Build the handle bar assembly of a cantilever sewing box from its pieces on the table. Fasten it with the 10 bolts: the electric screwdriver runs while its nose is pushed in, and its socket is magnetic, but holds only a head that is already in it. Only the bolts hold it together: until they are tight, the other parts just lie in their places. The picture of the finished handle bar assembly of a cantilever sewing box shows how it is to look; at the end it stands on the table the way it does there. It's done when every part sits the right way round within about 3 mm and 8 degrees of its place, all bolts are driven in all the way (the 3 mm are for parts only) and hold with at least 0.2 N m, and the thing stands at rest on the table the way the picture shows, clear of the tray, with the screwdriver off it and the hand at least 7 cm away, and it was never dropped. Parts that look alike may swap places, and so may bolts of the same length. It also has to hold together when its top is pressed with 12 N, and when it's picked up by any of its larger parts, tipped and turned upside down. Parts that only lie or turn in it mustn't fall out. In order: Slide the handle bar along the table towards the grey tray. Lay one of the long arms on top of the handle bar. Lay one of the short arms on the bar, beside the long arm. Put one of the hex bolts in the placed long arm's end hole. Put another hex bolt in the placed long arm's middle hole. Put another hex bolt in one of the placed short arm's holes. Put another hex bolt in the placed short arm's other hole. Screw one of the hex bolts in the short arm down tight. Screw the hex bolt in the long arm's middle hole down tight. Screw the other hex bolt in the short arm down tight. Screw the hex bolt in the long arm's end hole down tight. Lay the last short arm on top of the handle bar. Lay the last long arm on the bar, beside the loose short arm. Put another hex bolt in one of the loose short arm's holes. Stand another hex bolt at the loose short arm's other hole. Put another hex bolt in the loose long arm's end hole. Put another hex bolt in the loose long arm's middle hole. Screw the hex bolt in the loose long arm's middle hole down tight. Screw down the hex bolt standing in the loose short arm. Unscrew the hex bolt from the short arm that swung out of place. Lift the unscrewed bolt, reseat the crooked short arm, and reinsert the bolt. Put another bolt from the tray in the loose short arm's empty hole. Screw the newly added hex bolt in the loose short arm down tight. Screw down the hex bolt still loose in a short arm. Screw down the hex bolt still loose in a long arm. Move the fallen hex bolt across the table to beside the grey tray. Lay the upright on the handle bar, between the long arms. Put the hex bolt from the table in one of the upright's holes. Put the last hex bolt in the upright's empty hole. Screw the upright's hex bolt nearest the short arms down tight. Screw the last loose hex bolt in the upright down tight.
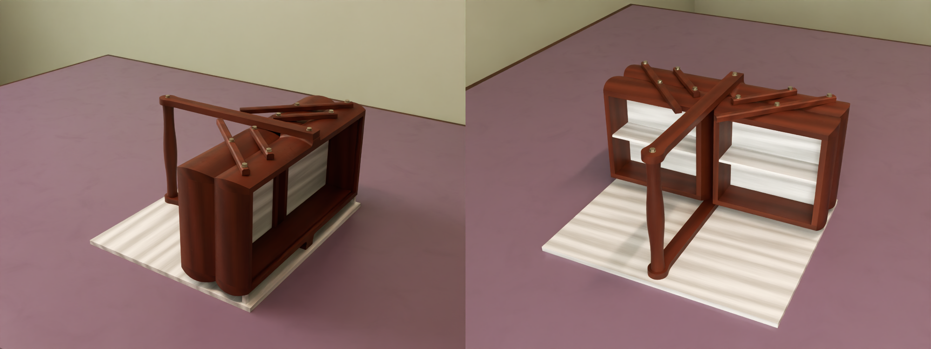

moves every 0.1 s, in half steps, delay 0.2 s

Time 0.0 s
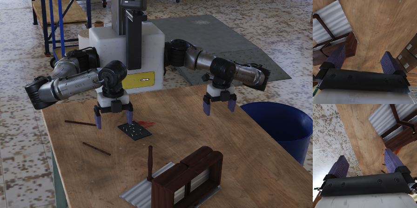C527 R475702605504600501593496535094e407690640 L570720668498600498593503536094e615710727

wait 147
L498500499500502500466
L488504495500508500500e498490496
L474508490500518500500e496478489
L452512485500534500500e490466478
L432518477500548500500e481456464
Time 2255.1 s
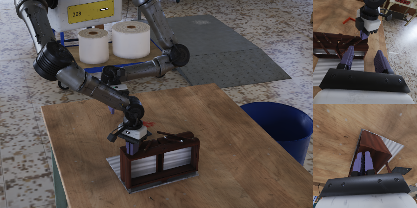C527 R487748635498600504438496579006e422652621 L473723670534537414407499463054e529698753

R502500501500620500500e490514502
R502500501500620500500
R500500500500618500500
R500500500500620497500e487516502
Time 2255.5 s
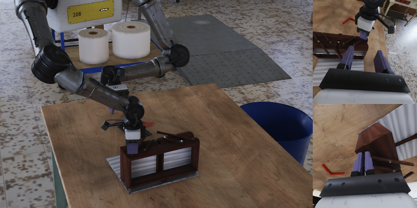C527 R488748634501600504512496599006e420655622 L473723670534537414407499463054e529698753

R500500500500620497500
R500500500500618500500e489516504
R501500498500618500500
R501500498500620500500e490520505
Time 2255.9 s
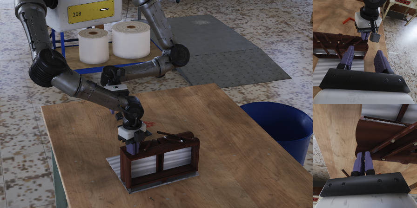C527 R489748633504600501590496543006e417659623 L473723670534537414407499463054e529698753

R501500498500620500500
R500500500500620500500
R500500500498620499500e488520508
R500500500498618499500
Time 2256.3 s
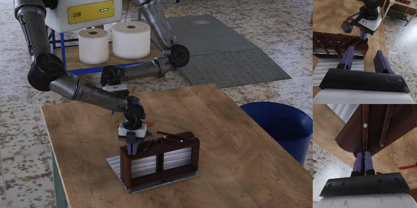C527 R488748631504600498590496456006e414664624 L473723670534537414407499463054e529699753

R500500500500582500514
R500498500500490500504e503494497
R500498500500414500500
R500498500500384500500
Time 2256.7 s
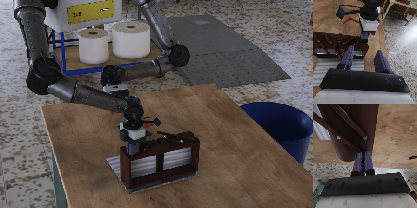C527 R488748631503600497575496435006e413666625 L473723670534537414407499463054e529698753

R500498500500380500500e514476491
R500498500500380500500
R501498498500382500500e515476492
R501500498500382500500
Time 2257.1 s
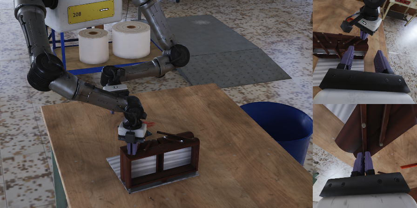C527 R489748632505600500600495507006e415661623 L473723670534537414407499463054e529698753

R500500500500380500500
R499500502500380500500e512480495
R500500500500382500500
R501500498500382500500
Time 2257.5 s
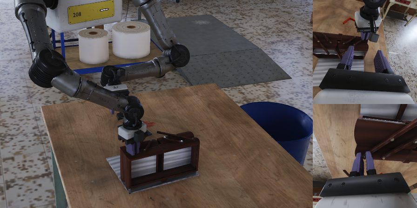C527 R489748634503600503548495588010e418657622 L473723670534537414407499463054e529698753

R500500500499382502500e514482496
R500500500500382500500
R500498500500382500500e513482498
R499500502500380500500
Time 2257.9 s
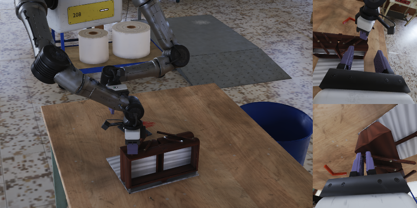C527 R487748635500600504462496592010e421654621 L473723670534537414407499463054e529699753

R500500500500380500500
R500500500500382500500e513486501
R500498500500382500500
R500500500500380500500
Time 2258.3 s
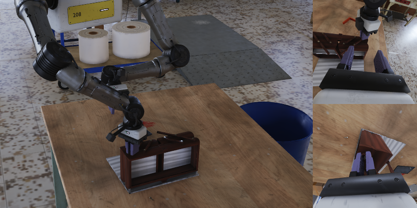C527 R486748635497600502404496528010e423650621 L473722670534537414407499463054e529698753

R500502500500380500500e511488499
R500500500500382500500
R500498500500382500500
R500500500500382500500e509488502
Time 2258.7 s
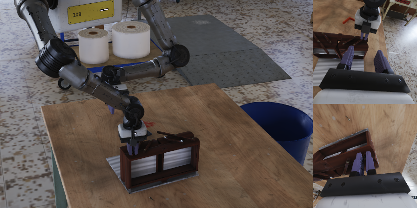C527 R485748633496600499412496452010e425648621 L473723670534537414407499463054e529699753

R500500500500382500490
R501500498500382500500
R498500499500400500500e506492500
R498500499500444500500
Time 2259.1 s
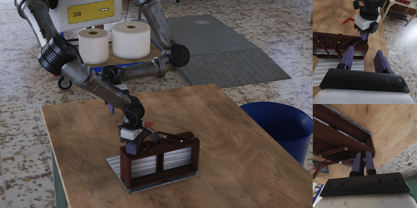C527 R486748631499600496491496400010e427646622 L473723670534537414407499463054e529698753

R500500500
hold
hold
hold
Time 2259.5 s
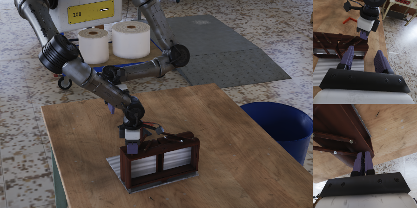C527 R486748631499600496506496400006e427646622 L473723670534537414407499463054e529698753

hold
hold
hold
hold
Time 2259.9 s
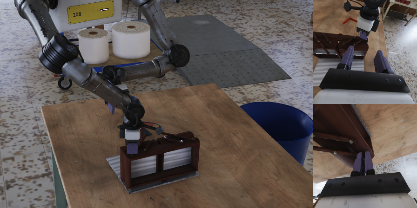C527 R486748631499600496506496400006e427646622 L473723670534537414407499463054e529698753

hold
hold
R500498500
R500496500
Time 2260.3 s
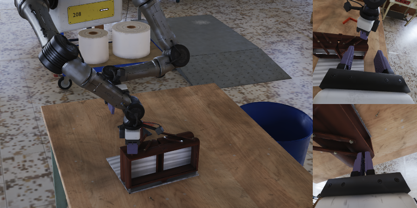C527 R486748631499600496506496400006e427646622 L473723670534537414407499463054e529698753

hold
R500494500
hold
hold
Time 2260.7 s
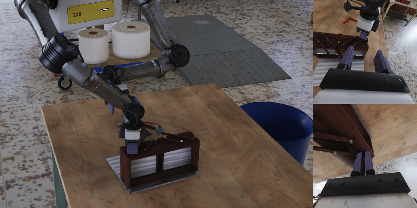C527 R486748631499600496506496400006e427645621 L473723670534537414407499463054e529698753

hold
R501496498
hold
R501496498500510500500
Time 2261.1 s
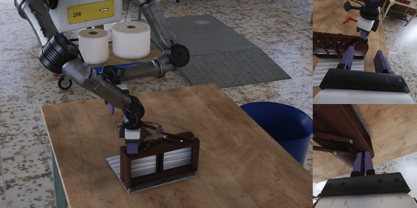C527 R486748631499600496506496400006e427645621 L473723670534537414407499463054e529698753

R501498498500554500500
R501502498498598499500e496506499
R503502500498616499500
R503500500500618500500e493508499
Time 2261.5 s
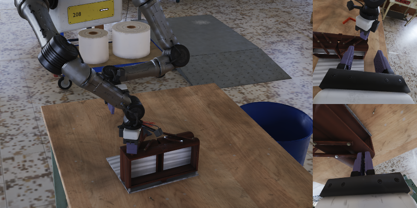C527 R485748632497600496458496409006e427646621 L473723670534537414407499463054e529699753

R503500500501620498500
R503500500498620499500e492508501
R503500500498618499500
R503500500500618500500e492510501
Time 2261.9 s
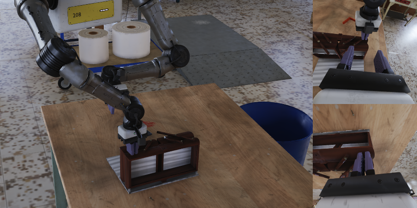C527 R485748633496600500406496466006e425648621 L473723670534537414407499463054e529699753

R503500500500620500500
R503500500498620499500
R502500501498620499500e490510499
R500500500501618498500
